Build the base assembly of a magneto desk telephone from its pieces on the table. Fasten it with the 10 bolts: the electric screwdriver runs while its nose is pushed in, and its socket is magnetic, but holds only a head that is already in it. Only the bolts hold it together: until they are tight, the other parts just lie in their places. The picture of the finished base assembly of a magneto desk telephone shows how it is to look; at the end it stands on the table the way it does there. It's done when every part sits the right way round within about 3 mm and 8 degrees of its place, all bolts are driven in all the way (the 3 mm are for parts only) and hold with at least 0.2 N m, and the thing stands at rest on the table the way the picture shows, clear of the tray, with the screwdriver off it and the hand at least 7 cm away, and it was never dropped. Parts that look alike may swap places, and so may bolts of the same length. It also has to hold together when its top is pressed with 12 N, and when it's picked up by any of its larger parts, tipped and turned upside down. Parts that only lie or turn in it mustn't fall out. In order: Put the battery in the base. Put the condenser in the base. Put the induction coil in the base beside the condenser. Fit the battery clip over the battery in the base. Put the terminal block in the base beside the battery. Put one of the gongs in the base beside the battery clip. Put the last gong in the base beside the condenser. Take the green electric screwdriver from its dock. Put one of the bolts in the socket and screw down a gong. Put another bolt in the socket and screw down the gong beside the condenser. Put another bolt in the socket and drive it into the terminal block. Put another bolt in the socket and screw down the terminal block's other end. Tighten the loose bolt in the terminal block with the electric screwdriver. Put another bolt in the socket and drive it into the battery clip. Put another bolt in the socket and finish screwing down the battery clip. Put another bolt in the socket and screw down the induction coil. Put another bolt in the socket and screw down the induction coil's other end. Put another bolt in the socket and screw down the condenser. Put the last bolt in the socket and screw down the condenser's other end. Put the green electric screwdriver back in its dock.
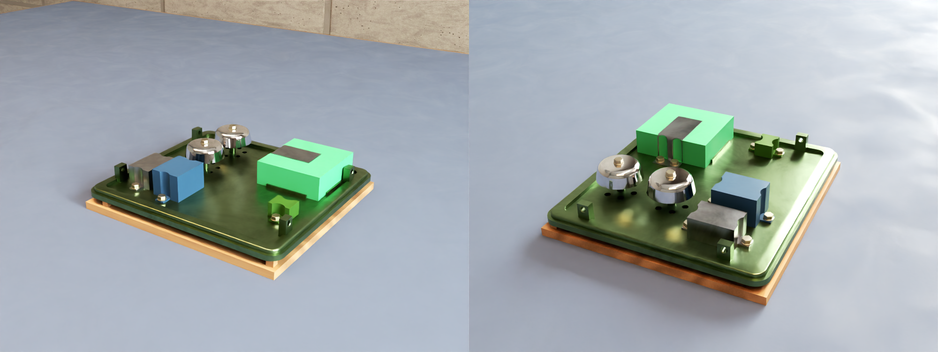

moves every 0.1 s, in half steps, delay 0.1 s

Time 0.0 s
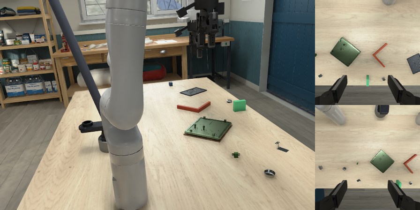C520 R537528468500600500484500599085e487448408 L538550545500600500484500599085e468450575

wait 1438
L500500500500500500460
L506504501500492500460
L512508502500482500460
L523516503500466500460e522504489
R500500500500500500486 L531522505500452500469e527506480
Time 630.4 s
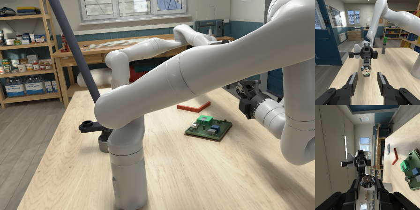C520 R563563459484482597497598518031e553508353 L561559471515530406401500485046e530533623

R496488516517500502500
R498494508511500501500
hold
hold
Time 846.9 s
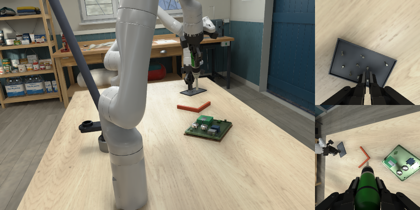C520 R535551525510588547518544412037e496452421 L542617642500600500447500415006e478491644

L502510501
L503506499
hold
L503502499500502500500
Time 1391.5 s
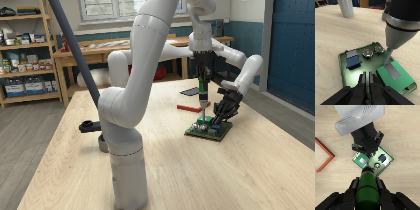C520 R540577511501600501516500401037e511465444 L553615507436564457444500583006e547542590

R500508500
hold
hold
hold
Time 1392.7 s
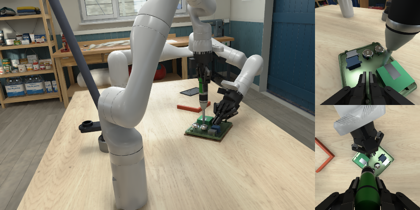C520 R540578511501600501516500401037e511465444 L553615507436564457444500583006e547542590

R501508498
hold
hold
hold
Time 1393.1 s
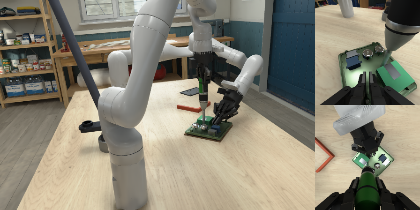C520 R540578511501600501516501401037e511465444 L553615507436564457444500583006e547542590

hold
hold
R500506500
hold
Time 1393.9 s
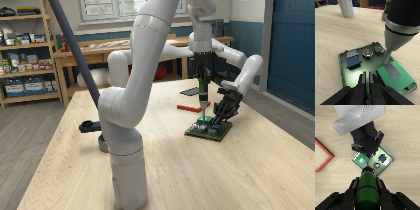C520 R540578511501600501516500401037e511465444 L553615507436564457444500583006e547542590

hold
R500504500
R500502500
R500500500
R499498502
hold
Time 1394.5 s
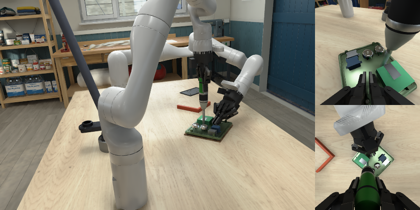C520 R540577511501600501516500401037e511465444 L553615507436564457444500583006e547542590

hold
hold
hold
hold
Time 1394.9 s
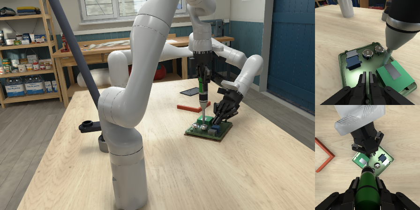C520 R540577511501600500516500401037e511465445 L553615507436564457444500583006e547542590

hold
hold
R500500500
hold
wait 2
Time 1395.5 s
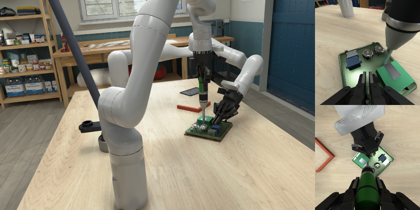C520 R540577511501600500516500401037e511465444 L553615507436564457444500583006e547542590

hold
hold
hold
hold
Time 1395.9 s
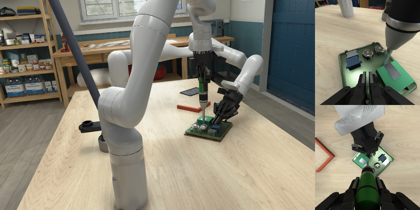C520 R540577511501600500516500401037e511465444 L553615507436564457444500583006e547542590

hold
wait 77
R500496500
R500490500
R500480500
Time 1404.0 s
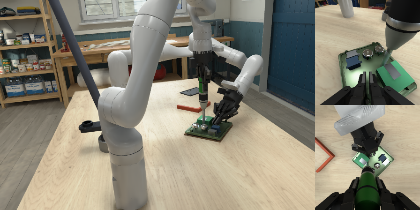C520 R540577511501600501516500401037e511465444 L553615507436564457444500583006e547542590

R500466500503500499500 L499508502
R498454499505500498500 L499504502
R495450502513500498500 L500496500
R492440507520500497500 L502484501
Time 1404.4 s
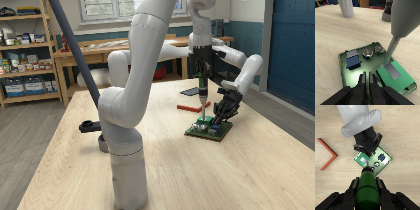C520 R540571510502600503516503401037e509463442 L553615507437564457444500583006e547542590

R490438515522500496500 L501466507504498500500
R489440524528500495500 L500452521511494501500
R487448532531500494500 L496450541518490501500
R486456538532500495500 L493454564524486502500
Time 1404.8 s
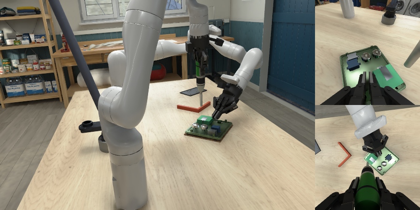C520 R538558514506597522516521404037e503456431 L553608510438567459442496581006e546536591

R485466540530500496500 L492460582530482503500
R490472535528502495500 L491470597535480503500
R491480529522500496500 L491476606535478503500e462436545
R496488520515500497500 L492482612536478501500
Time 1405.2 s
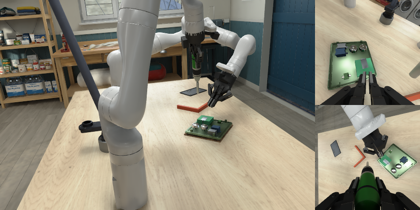C520 R535552522509591541517539410037e497452423 L551600528442574467432478569006e539520599

R496494512510500499500 L492488612534476500500
L493492610535476498500
L493496614535476498500
L491496609533476497500
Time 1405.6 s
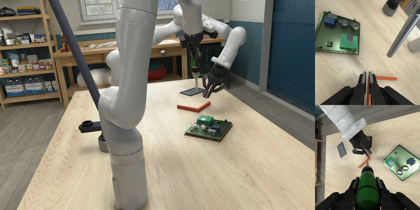C520 R534551525510588547518544412037e496452421 L549598555448583478420462545006e528505610

L492498612534474496500e455456528
L493500610532474495500
L491500609531474494500
L489502610532472492500
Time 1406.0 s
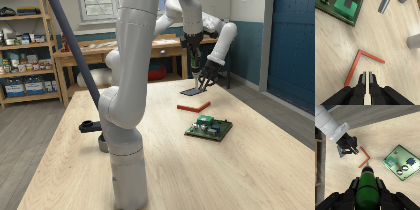C520 R534551525510588547518544412037e496452421 L548598575454588487412457522006e520498614

L489502610530472491500
L489504610530472491500
L488506611529470488500
L490508611529470488500
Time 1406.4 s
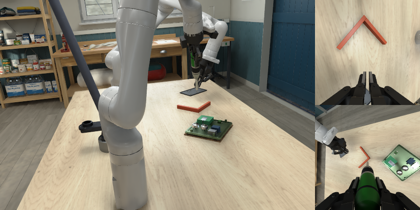C520 R534551525510588547518544412037e496452421 L546599599461592498408461494006e511489618

L490510611527470487500e462478516
L490514608526472485500
L489516610526470485500
L491518606525470484500
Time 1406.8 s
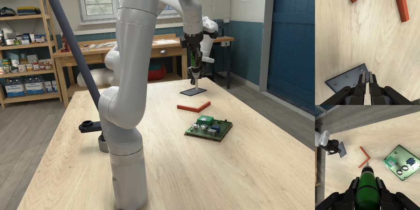C520 R534551525510588547518544412037e496452421 L543602625470595510410476463006e501483622

L493524601525470484500
L493532594523472483500
L496536575520476484500e490504515
L495538556516480488500
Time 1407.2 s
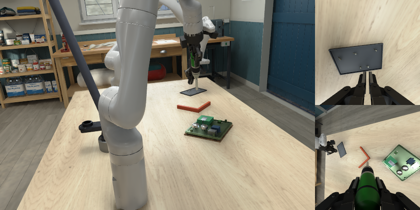C520 R534551525510588547518544412037e496452421 L542608645478596520418493443006e497483625

L498534533510488490500
L498526517506494494500
L499514506
L502506501501500498500
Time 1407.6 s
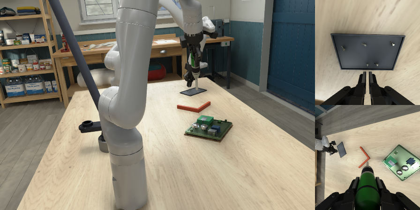C520 R534551525510588547518544412037e496452421 L541613650481596523422499437006e498484626

hold
hold
hold
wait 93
L500504500504502502500
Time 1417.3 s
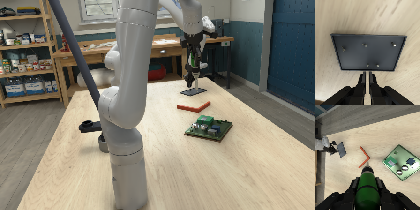C520 R534551525510588547518544412037e496452421 L541614650482596523422500437006e498485626

L500510500506504506500
L499518497508506506500
L497520501510506507500
L499518497506504506500
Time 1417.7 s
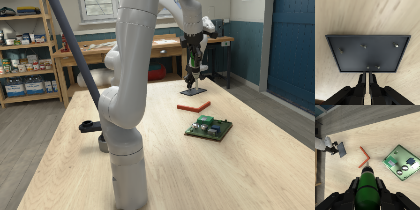C520 R534551525510588546518544412037e496452421 L541617650478593529420500440006e503486624

L503514495504502502500
L505506496
L507502490
L507500490494500494500
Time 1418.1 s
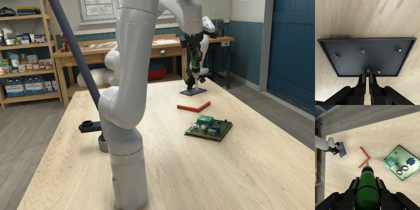C520 R534551525510588546518544412037e496452421 L542619649478593530419500441006e505488623

L503500495487500491500
L497502501480500487500
L499504502474500481500
L498504504471500478500
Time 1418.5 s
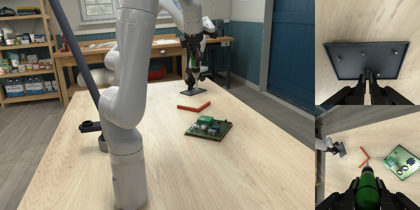C520 R534551525510588547518544412037e496452421 L542619648485597520419500441006e500487627

L498504504473500479500
L499504502477500483500
L499502502483498489500
hold
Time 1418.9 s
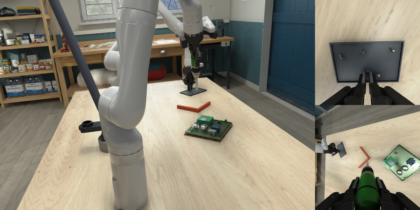C520 R534551525510588547518544412037e496452421 L542619648498600503419500441006e485488638

L502500501496500498500
L500500500
hold
hold
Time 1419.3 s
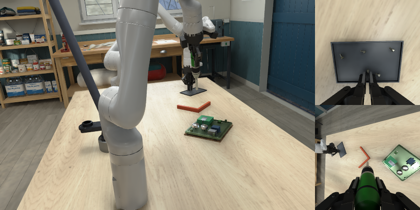C520 R534551525510588547518544412037e496452421 L542619649500600500419500441006e482489641

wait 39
L501500498
L502500496
L502502496
hold
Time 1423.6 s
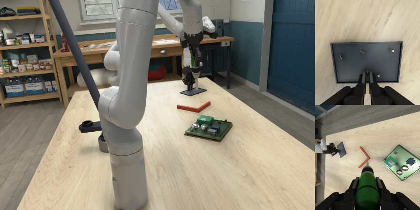C520 R534551525510588546518544412037e496452421 L542619648500600500419500441006e482489640

hold
hold
L501502498500500500495
hold
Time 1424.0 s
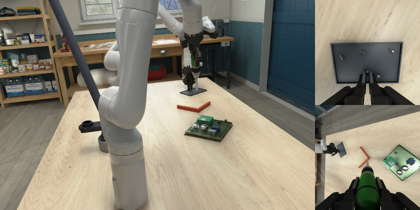C520 R534551525510588547518544412037e496452421 L542619648500600500419500441006e482489640

hold
L500502500
hold
hold
hold
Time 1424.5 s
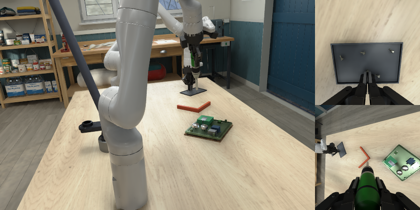C520 R534551525510588547518544412037e496452421 L542619648500600500419500441002e482489640

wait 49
L500500500
L500496500
L499486497500502500500
L501472494497504501500
L500462479493508501500
L498456461487512502500
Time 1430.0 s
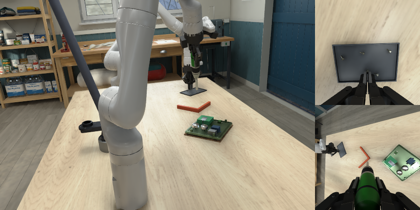C520 R534551525510588547518544412037e496452421 L542616647500600499418499442002e481488640

L500454436483518502500
L501456419480522503500
L497464408477524501500e489504508
R502496501 L498472402475524500500
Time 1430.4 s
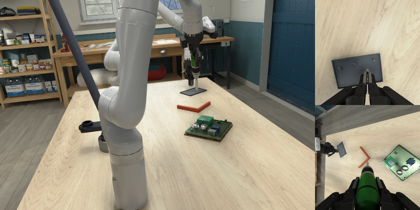C520 R534551525510588546518544412037e496452421 L542606633497599487411492455002e477485639

L500480398475522500500
R500498500 L501484392475524500500
L501486392476524498500
L500488395475524496500
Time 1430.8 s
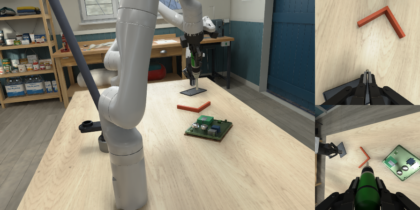C520 R535551525510588546518544412037e496452421 L542602611494595471405486473002e479487640

L501488396475522496500
L500490395475522496500e515532519
L498488394476522494500
L496488393474520493500
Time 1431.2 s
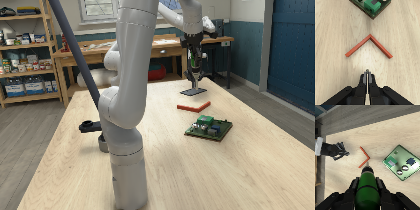C520 R535551525510588546518544412037e496452421 L542599591491590458402486490002e481491642

L496486393473520490500
L494488397475520491500
L496484402475518491500
L496480407475518491500
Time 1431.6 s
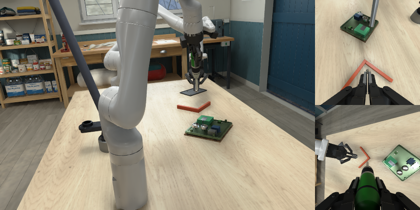C520 R535551525510588547518544412037e496452421 L541596566488581442401492509002e488500645

L496478423480514491500
L495480441486510492500
L498484462489506494500
L498488478
